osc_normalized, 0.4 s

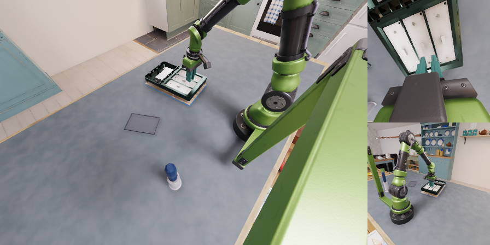R 381 1 87, 11 0 -99, 1 -100 0, 15. Camera 27 448 533, 36 -41 -84, -75 -67 0

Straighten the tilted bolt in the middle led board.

[0.001, -0.002, -0.011, 0.000, 0.000, 0.000, 0.74]
